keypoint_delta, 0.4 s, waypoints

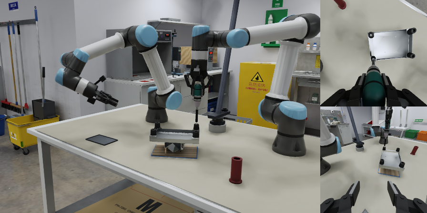R -229 285 1378, 88 46 7, 8 0 -100, 61. L 178 219 1313, -1 100 0, -97 -1 24, 35. Camera 503, 0 22 98, 100 0 0

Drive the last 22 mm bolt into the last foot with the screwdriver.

R500500500500500500500500500 L500501500510501498490500502
